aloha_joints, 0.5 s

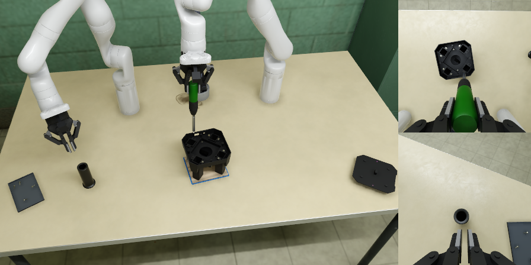R joints -17 18 31 118 135 -49 -77, 431 -504 190, 36 19 -91, 43 -90 -1, 8. L joints 77 31 53 62 -25 96 -32, 384 -61 371, 1 -2 -100, 0 -100 2, 31. Camera 1292 -143 1121, -68 7 -73, 12 99 -1
[1.342, 0.549, 0.925, 1.076, -0.443, 1.682, -0.553, 0.36, -0.301, 0.311, 0.541, 2.058, 2.364, -0.853, -1.345, 0.10]

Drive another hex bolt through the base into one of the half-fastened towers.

[1.342, 0.552, 0.925, 1.079, -0.444, 1.679, -0.553, 0.24, -0.003, 0.654, 1.023, 1.781, 2.303, -1.015, -1.870, 0.10]
